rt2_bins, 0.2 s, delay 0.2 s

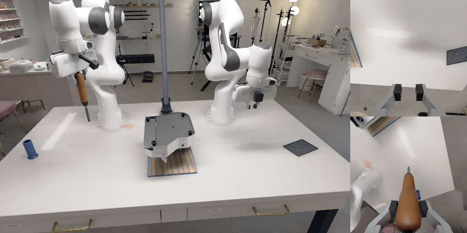R 424 -356 429, -1 0 -100, 89 -45 -1, 35. L 393 400 252, 1 0 -100, -9 100 0, 23. Camera 1289 -27 695, -88 6 -47, 7 100 -2

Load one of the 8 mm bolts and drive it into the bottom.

0 134 160 136 129 128 152 176 131 164 126 128 128 149 182
